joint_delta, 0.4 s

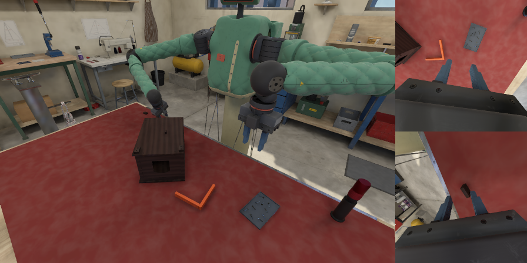R joints 68 60 -97 127 -97 93 -22, 462 -277 813, -38 -15 -91, 92 0 -39, 44. L joints 95 72 -91 114 92 -92 -144, 678 447 1083, 0 0 -100, 10 100 0, 44. Torso joints 708. Base. Camera 1141 603 1434, -63 -53 -56, -65 76 1

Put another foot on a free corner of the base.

R495486505480526526666500
